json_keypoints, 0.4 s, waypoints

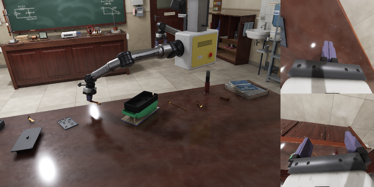R 505 -28 350, 0 0 -100, 0 -100 0, 94. L 277 850 80, 6 21 -98, 38 -91 -17, 0. Base. Camera -1236 1260 779, 79 -46 -41, -52 -85 -6
{"right": {"points": [505.2, -28.1, 469.5, 504.9, 28.8, 349.5, 505.1, -85.2, 349.6]}, "left": {"points": [269.9, 825.2, 197.4, 280.5, 840.8, 78.5, 272.9, 859.0, 81.9]}, "base": [0.0, 0.0, 0.000]}

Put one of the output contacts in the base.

{"right": {"points": [505.3, -28.2, 469.6, 505.0, 28.7, 349.6, 505.2, -85.3, 349.6]}, "left": {"points": [269.9, 825.6, 198.2, 280.6, 840.7, 79.2, 272.9, 859.2, 82.6]}, "base": [-1.4, 0.5, 0.006]}
